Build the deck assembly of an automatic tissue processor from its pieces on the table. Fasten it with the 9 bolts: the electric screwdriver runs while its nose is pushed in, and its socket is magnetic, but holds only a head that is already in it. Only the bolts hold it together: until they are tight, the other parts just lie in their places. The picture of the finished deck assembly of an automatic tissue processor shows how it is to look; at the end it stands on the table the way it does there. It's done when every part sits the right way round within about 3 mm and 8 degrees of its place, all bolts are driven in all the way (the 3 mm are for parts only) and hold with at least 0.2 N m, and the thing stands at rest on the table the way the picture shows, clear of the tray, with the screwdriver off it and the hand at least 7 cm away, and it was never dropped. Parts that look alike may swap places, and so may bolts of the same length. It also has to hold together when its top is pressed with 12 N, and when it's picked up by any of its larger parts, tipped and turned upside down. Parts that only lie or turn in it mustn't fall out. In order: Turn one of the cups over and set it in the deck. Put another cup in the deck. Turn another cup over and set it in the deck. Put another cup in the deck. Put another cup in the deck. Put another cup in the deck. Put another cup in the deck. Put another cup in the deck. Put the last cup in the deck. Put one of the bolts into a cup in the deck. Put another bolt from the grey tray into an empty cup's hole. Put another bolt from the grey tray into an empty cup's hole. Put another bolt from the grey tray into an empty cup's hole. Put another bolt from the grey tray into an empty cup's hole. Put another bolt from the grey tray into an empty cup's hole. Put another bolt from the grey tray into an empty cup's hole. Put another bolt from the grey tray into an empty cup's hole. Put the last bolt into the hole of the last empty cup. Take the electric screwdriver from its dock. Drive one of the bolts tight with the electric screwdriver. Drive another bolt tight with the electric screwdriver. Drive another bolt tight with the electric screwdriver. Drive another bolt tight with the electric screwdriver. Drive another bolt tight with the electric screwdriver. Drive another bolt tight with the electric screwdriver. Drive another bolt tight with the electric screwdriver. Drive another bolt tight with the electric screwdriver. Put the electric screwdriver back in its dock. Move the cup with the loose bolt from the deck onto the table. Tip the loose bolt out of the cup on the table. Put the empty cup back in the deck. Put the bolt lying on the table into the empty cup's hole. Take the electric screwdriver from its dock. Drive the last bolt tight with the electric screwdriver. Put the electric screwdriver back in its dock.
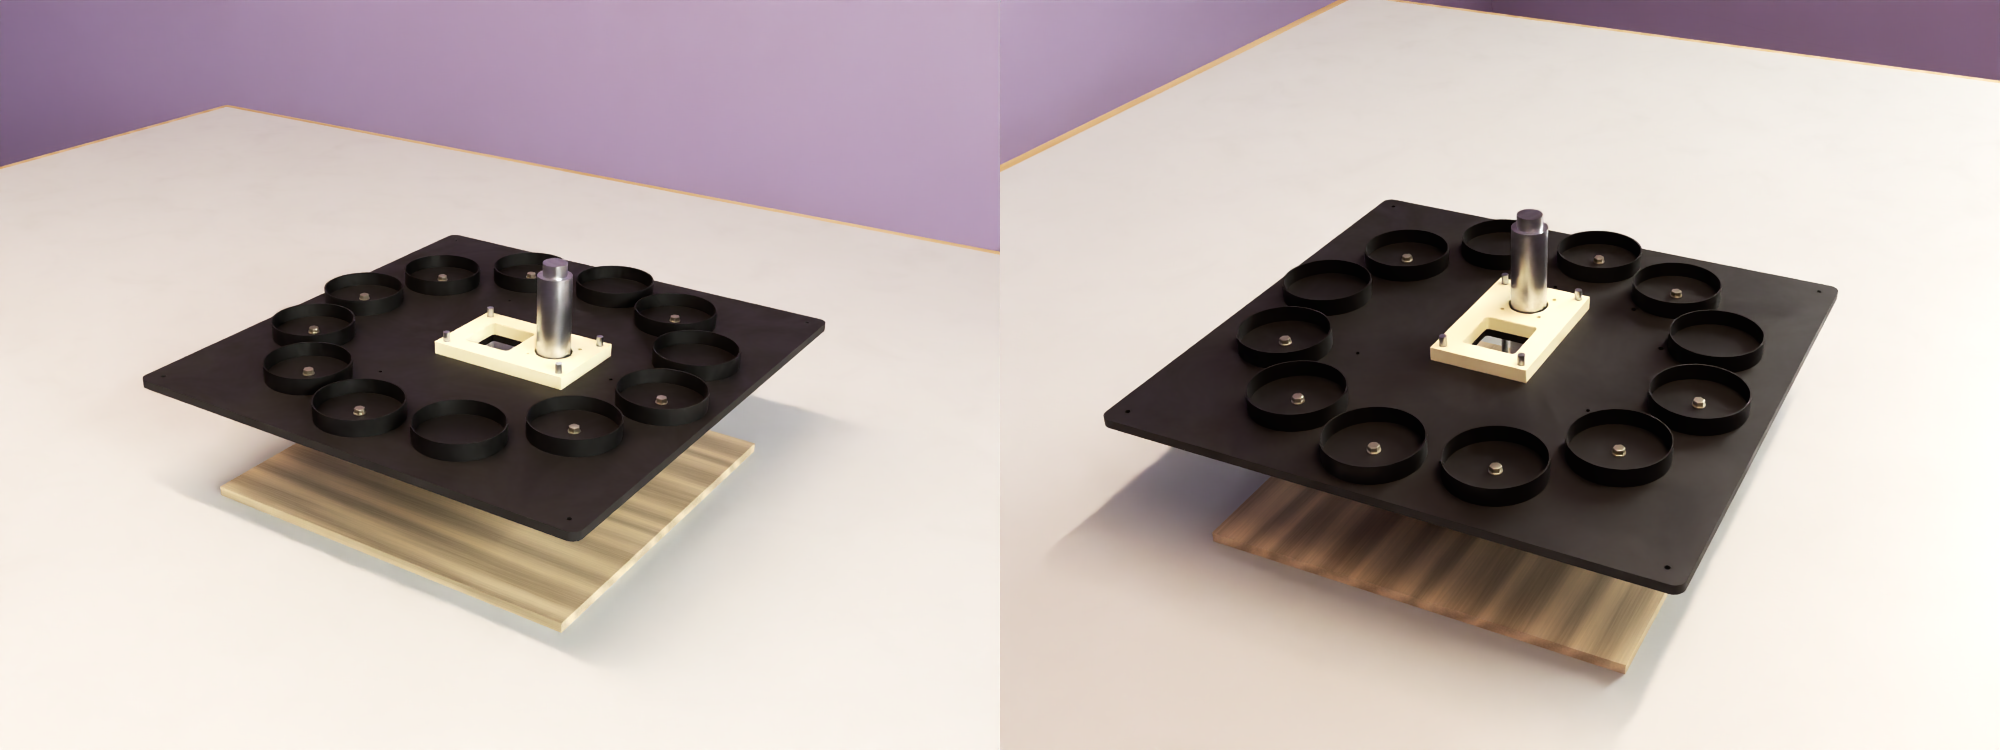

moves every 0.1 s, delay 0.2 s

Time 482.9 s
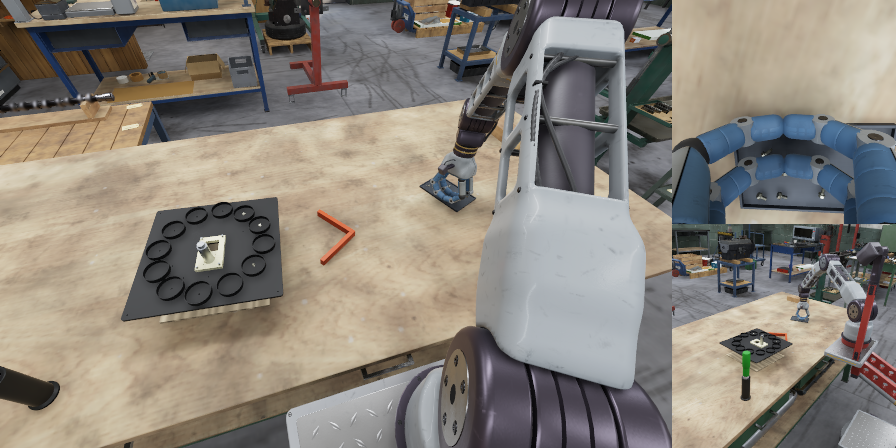C548 R585649407494599488437506577000t519493630i518506630m482506631r482493631e568525349 E484548

R482495476503468505500
R483496477503468506500
R483498479502468506500
R484499480501468506500
R483500481501468506500
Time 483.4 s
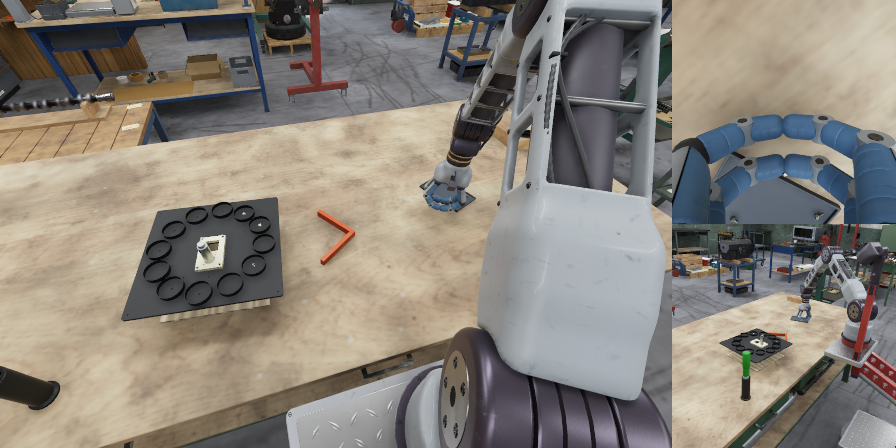C548 R575646396492599491404495529000t519493630i518506630m482506631r482493631e563512343 E484548

R483500482500468507500
R482501484499468507500
R482503485498468506500
R482504486498468506500
R483506486497468506500
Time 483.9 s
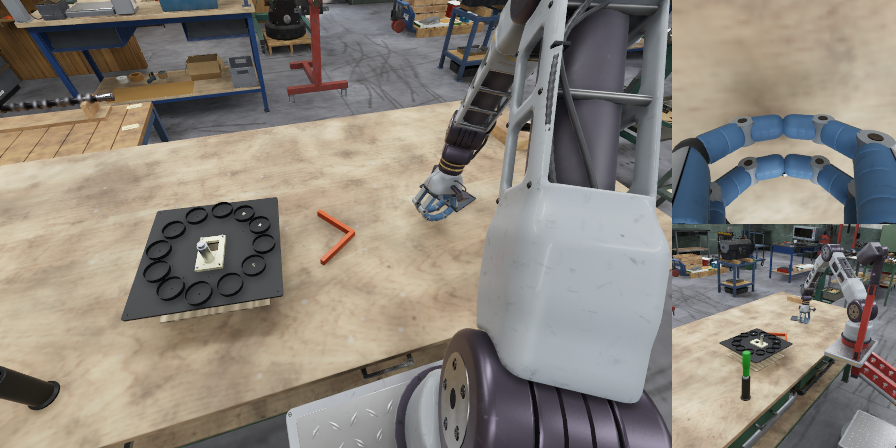C548 R566646386488598486406484471000t519493630i518506630m482506631r482493631e560508341 E484548

R482508487496468505500
R481509489496469505500
R485507491497475504500
R490505493497482502500
R494503496498490501500
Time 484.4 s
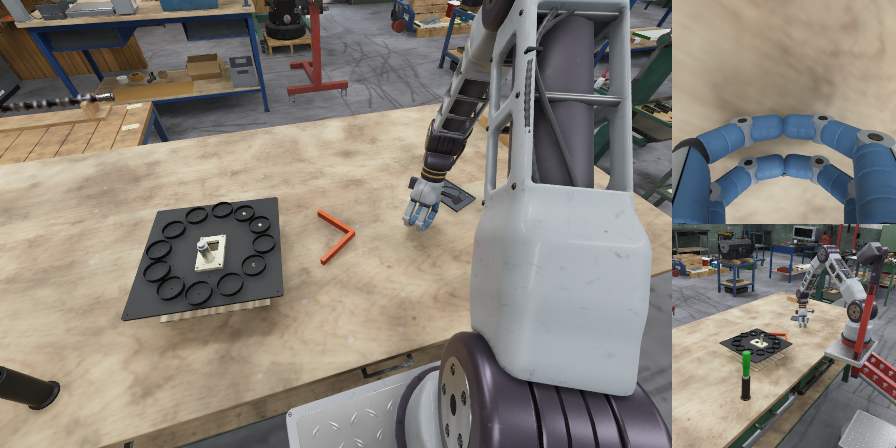C548 R556650379490596474439473425000t519493630i518506630m482506631r482493631e554511344 E484548

Rr500503498
hold
Rt500502499
hold
hold
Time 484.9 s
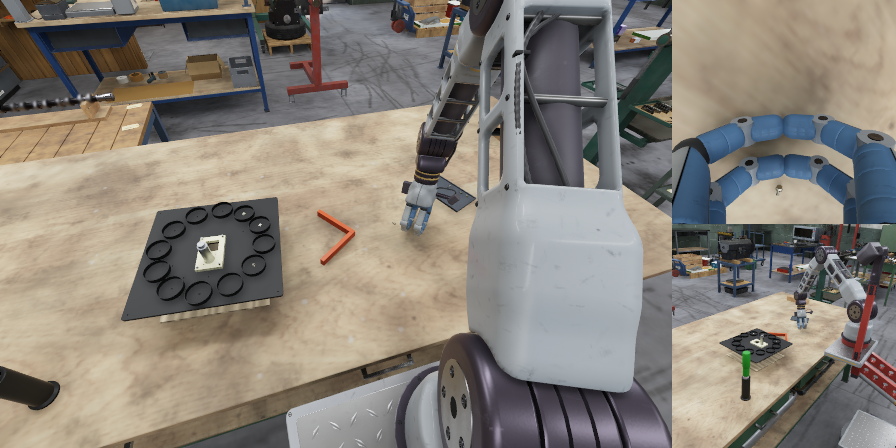C548 R554651378492595471449471419000t519493630i518506630m482505631r482494630e552512345 E484548

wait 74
R500500500500501500500t500503498i500495497m500495497r500505497
R499500500500507500500t500508495i500489493m500489493r500511493
R499500499501514499500t500512492i500483488m500483488r500517488
R497499498502522498500t500512492i500481487m500481486r500519486
R496499498502528498500t500512492
R495500498501532498500
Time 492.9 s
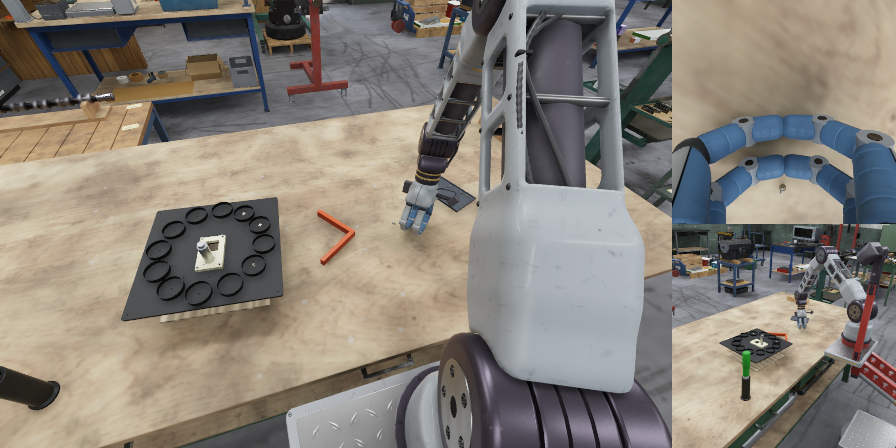C548 R554651378490595472441471425000t519495630i518505630m482505630r482494630e552512345 E484548

R494500499501533498500t500510493i500484489m500484489r500516489
R493500499501533497500t500511493i500483489
R494499500501532497500t500512492i500482487m500482487r500518487
R494499500500532497500
R493499501500533497500i500481487
